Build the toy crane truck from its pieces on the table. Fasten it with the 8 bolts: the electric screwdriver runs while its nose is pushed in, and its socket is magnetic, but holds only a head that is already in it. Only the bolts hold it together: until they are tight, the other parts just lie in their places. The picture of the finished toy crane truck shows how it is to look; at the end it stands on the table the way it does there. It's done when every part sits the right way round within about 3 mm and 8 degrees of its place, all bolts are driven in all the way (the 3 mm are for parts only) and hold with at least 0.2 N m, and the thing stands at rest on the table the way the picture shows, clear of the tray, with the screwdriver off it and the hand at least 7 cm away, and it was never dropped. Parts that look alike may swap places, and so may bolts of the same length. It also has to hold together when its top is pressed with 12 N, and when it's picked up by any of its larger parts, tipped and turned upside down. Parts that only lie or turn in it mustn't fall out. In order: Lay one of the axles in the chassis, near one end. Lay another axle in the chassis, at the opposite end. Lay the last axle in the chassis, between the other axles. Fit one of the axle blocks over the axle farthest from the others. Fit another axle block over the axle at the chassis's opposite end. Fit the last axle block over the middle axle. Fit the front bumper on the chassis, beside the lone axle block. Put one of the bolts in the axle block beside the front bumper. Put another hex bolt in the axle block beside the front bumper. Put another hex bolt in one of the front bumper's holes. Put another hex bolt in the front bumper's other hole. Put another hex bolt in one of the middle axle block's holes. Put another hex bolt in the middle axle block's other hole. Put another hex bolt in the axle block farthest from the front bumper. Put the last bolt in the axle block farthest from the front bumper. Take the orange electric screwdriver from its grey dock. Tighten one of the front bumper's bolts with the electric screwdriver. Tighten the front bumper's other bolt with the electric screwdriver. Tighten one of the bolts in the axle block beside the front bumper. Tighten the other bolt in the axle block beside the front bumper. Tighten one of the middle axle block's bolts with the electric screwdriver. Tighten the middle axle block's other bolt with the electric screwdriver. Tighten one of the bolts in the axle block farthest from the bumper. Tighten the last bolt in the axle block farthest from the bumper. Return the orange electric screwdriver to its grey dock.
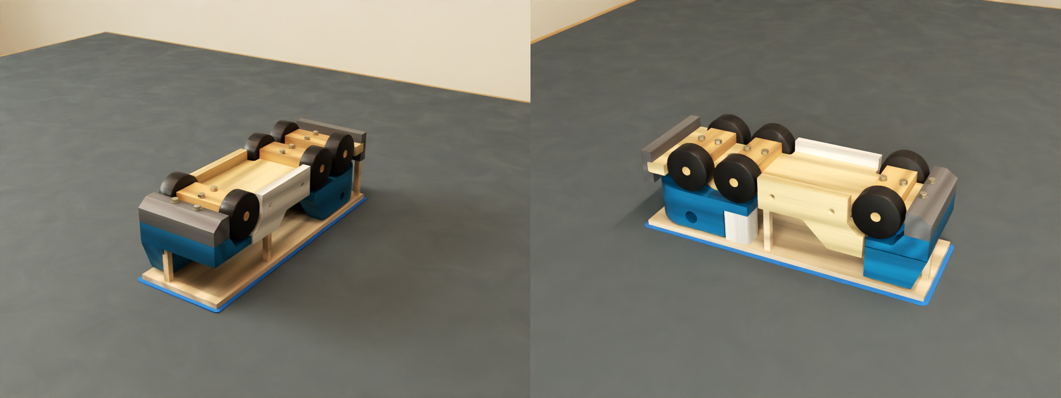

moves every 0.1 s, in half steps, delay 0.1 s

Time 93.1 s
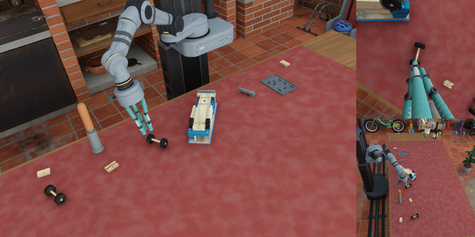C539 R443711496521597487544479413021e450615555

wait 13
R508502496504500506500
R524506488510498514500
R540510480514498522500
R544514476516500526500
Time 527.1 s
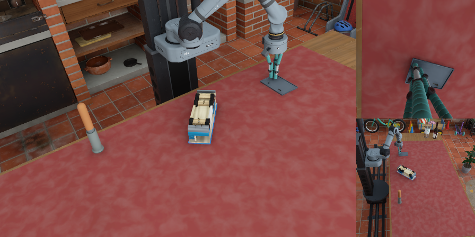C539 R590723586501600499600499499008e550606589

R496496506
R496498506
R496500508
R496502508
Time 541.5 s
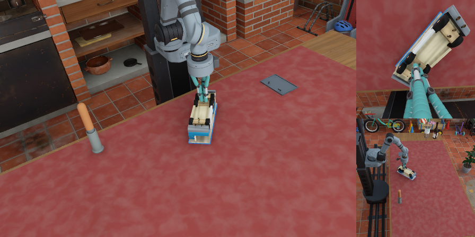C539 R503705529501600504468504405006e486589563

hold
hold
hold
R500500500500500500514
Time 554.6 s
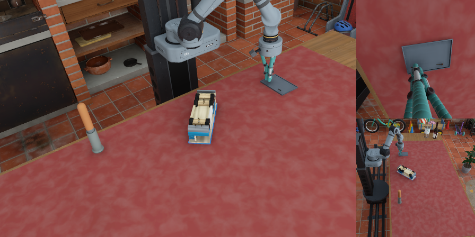C539 R582722578501600500593499463004e545601584

R500510508500458500500
R500510504500476500500
R500506502
hold
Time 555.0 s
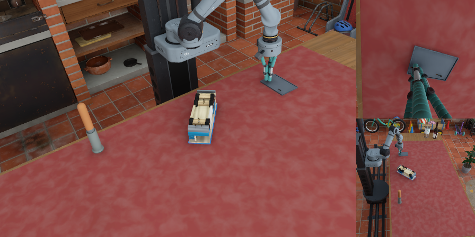C539 R582723580501600500600499498004e546602585

hold
hold
hold
hold
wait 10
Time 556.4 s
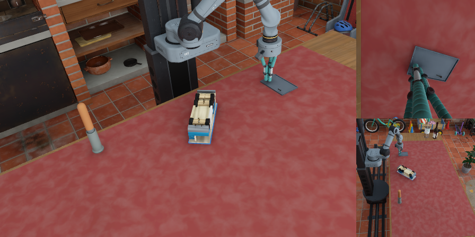C539 R582723581501600500600499498004e546602585

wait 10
R500502498
R500504498500498502514
R500504498500498502505
hold
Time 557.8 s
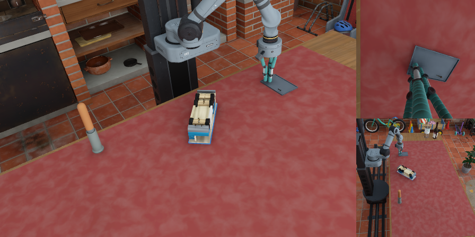C539 R582724580500600500600500499014e547603585

hold
hold
R502502500
R502506502500500500496
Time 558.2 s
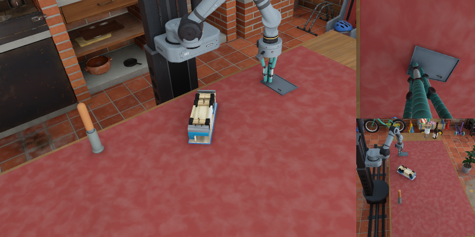C539 R582724580500600500600500499011e547603585

hold
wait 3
R498502500
R498502500500500500503
hold
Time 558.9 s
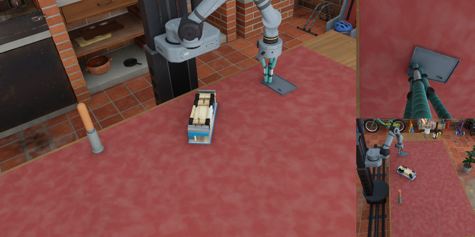C539 R582725581500600500600500499006e548603585

R500502502
R498500504
hold
R498498504
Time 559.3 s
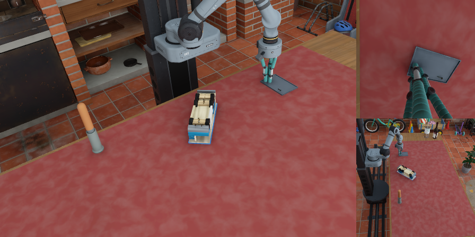C539 R582725581500600500600500499008e548603585

R498496502
R498494502
R498492502
R498492504
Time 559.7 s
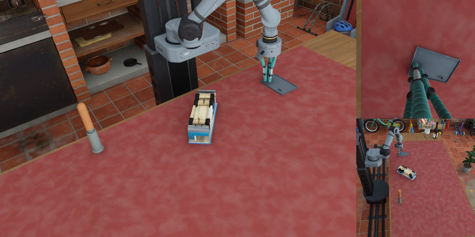C539 R582724581500600500600500499008e547603586

R498492506
R498496506
R498500506
R496502506
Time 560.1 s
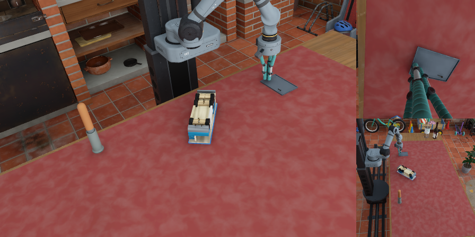C539 R582722582500600500600500499008e546601586

R496502506
R496502506
R496502506
R498498506
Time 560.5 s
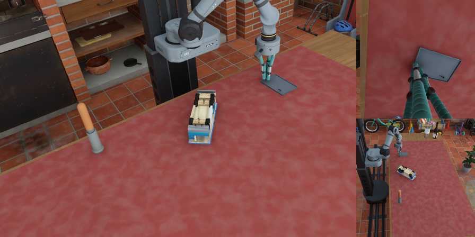C539 R581723584500600500600500499008e546601587

R498496504
hold
hold
R500500500500500500492
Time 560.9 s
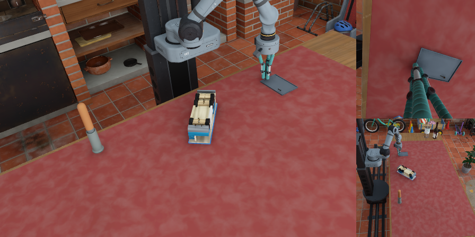C539 R580722585500600500600500499008e545601588

hold
hold
hold
hold
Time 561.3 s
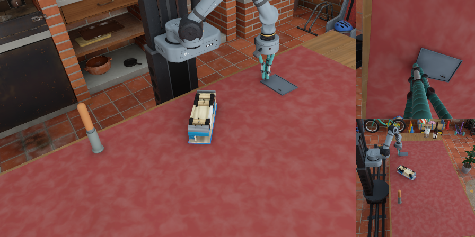C539 R580722585500600500600500499006e545601588

hold
R500498500
R502492496
R502484494
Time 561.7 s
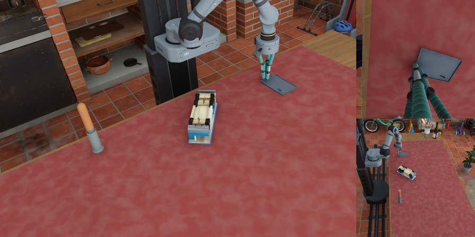C539 R580722585500600500600500499006e545601588

R506482490
R508482488
R506490492
hold
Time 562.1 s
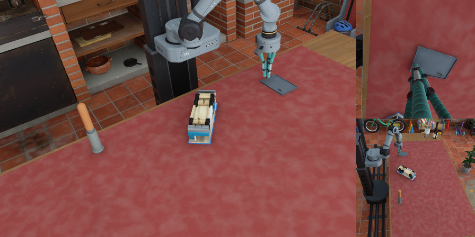C539 R581719582500600500600500499006e544599587

R500500500
hold
hold
hold
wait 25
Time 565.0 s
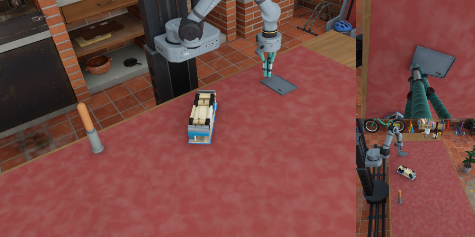C539 R582718582500600500600500499006e544599587

hold
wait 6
R500498500
R500482500
R500466500
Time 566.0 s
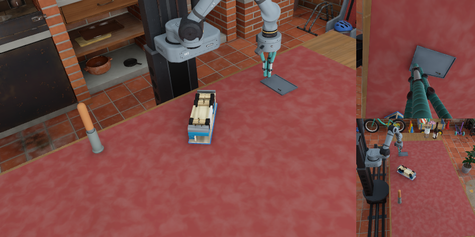C539 R581718582500600500600500499006e544599587

R500472500
R500490500
hold
hold
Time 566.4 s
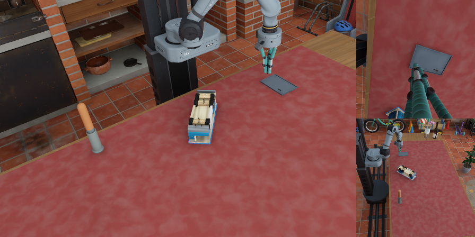C539 R582713582500600500600500499006e541597587

hold
B500497500
B501489500
B501476500
B500462500
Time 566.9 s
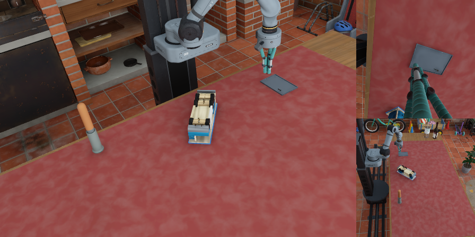C539 R580713581500600500600500499006e539597586

B501451501
B502444501
B501440501
B501439501
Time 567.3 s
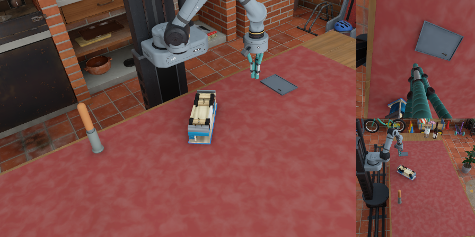C539 R563713572500600500600500499006e522597577

B502441501
B501447500
B500456500
B501467500
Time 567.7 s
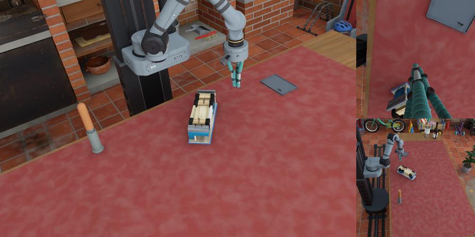C539 R540713559500600500600500500006e499597564

B501480500
R504502500500500502500
hold
hold
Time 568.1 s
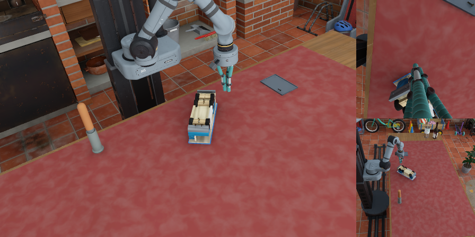C539 R531713554500600500600500499006e490597559

hold
hold
hold
hold
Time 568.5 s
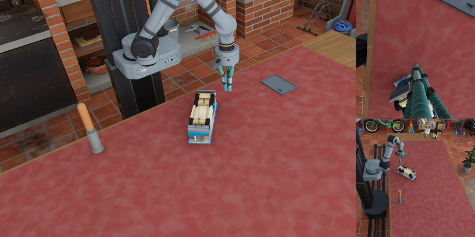C539 R532713555500600500600500499006e491597560

hold
hold
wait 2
R498494498
R494476496
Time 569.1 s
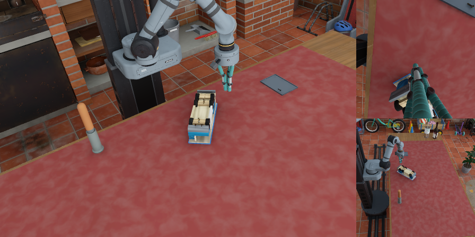C539 R532713555500600500600500499006e491597560

R488456490
R478438484500498500500
R466434477500496502500
R449448463500490502500
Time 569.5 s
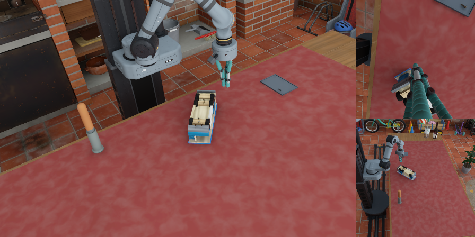C539 R530706553500600500600500500006e484592559

R437468453500484502500
R429486449500482502500
R429500451500482502500
R437512459500484500500
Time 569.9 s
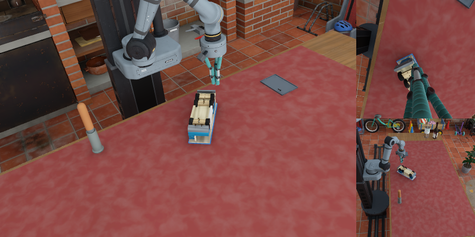C539 R516696543500600500599500510006e470588556

R450520469500488500500
R472530484
R492530496
R502518500
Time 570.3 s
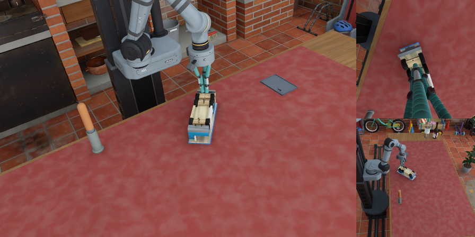C539 R505700537500600501598499519006e464587552

hold
hold
hold
hold
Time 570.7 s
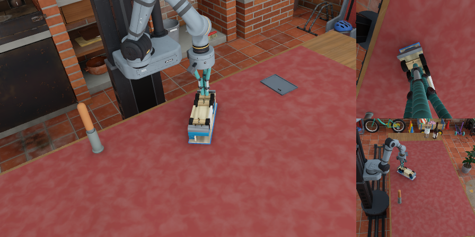C539 R505702537500600500598500519006e465588552

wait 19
R498502500
R496504500
R496504500
R498504500
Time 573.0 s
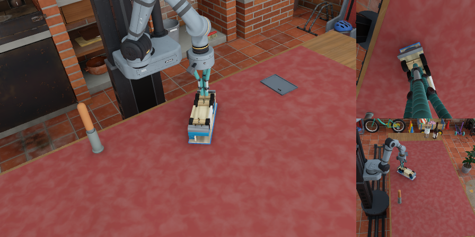C539 R505703537500600500598500519006e465588552

R500504500
hold
R500502502
R500504502
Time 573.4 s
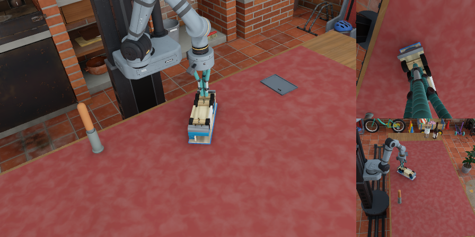C539 R505704537500600500598500519006e465588552

R500506502
R500506500
R500504500
hold
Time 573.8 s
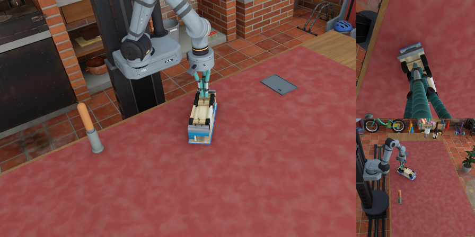C539 R505705537500600500598500519006e466589552

hold
hold
hold
R500500500500500500514
R500500500500498500505
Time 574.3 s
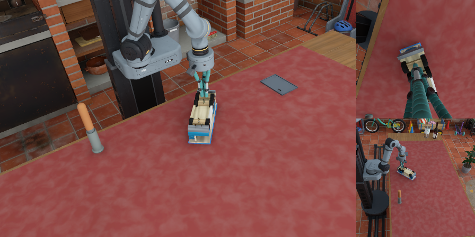C539 R505705537500600500598500519006e466589551

hold
hold
hold
hold
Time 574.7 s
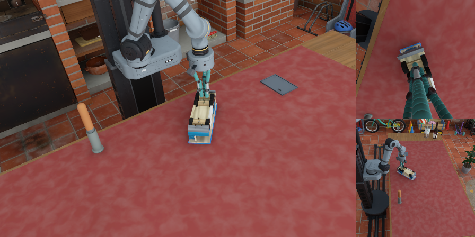C539 R505705537500600500598500520011e466589551

hold
hold
hold
hold
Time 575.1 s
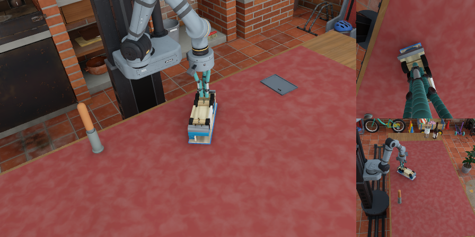C539 R505705537500600500598500520011e466589551

hold
hold
hold
hold
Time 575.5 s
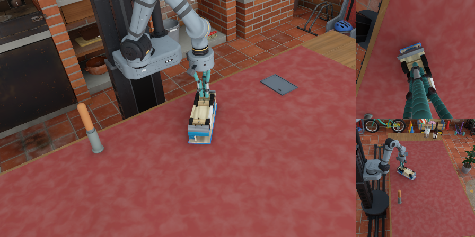C539 R505705537500600500598500520011e466589551

hold
hold
hold
hold
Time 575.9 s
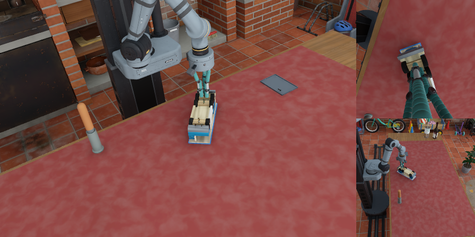C539 R505705537500600500598500520011e466589551

R500490500
R502470500
R502458500
R500458500
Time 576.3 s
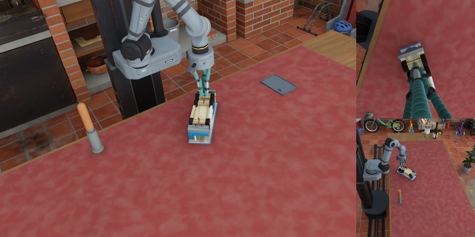C539 R505702537500600500598500520011e464588552

R500470500
R500486500
hold
hold
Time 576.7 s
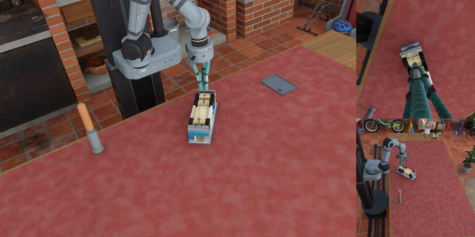C539 R505695537500600500598500520011e460586554

hold
B500501500
B500507500
B500517500
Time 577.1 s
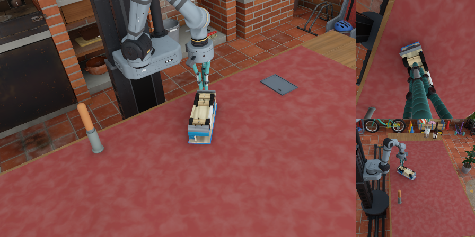C539 R505695537500600500598500520011e461586554

B499528500
B499537500
B499546499
B499553499
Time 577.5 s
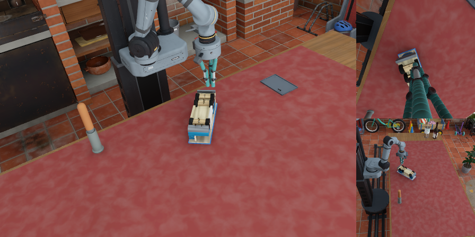C539 R514695542500600500598500520011e470586559

B499559499
B498563500
B499565499
B499566499
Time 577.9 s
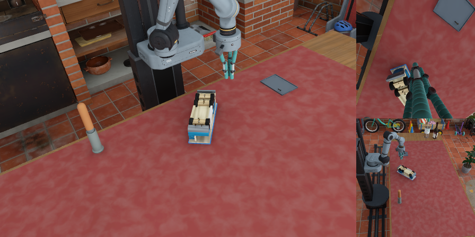C539 R537695554500600500598500520011e493586572

B498566499
B498563500
B499559500
B499553499
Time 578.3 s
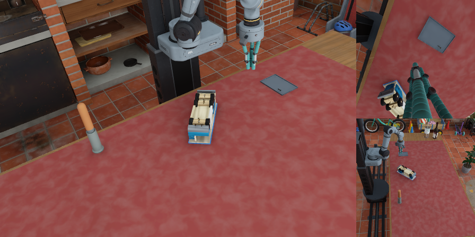C539 R562695568500600500598500519011e518586585

B499546499
B499538500
B499529500
B500519500
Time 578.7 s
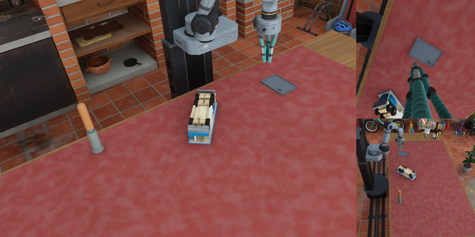C539 R580695578500600500598500519011e536586595

hold
hold
hold
hold
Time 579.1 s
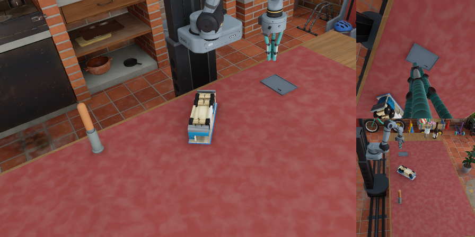C539 R585695580500600500598500519011e541586598

hold
hold
hold
hold
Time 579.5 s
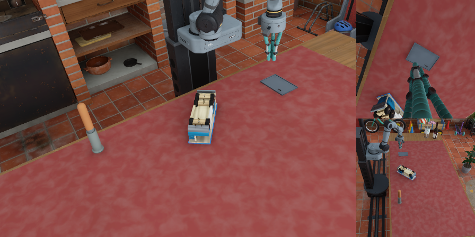C539 R584695580500600500598500519011e540586597

hold
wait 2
R502504496500502500500
R508520484500508500500
R515540470500514500500
